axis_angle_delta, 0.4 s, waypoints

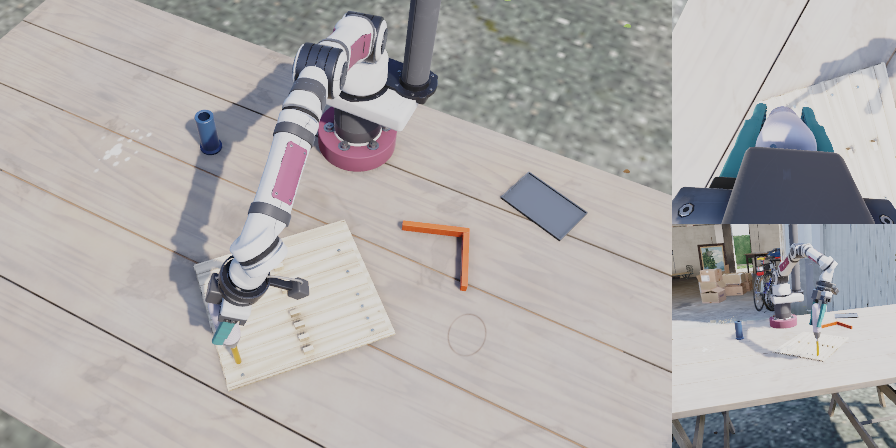R 560 36 162, 14 -30 -94, -91 -42 0, 36. Camera 862 392 1091, -49 -25 -83, -46 89 0

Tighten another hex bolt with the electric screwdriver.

position: 0.0 0.0 0.0; rotation: -0.22 0.54 -0.81 0.1; gripper: 2.6
